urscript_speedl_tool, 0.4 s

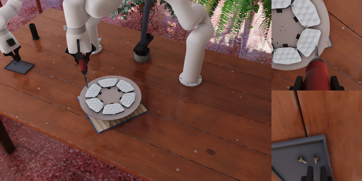R -718 971 1270, 28 94 -19, 56 0 83, 9. L -249 750 971, 0 100 0, -99 0 -14, 36. Camera 1015, 0 70 71, 100 0 0

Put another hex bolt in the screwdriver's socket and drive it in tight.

speedl(in_tool([0.008, -0.002, 0.027, 0.00, 0.00, 0.00]), a=5) # right
rq_move(228) # right
speedl(in_tool([0.000, -0.003, 0.006, 0.00, 0.00, 0.00]), a=5) # left
rq_move(255) # left
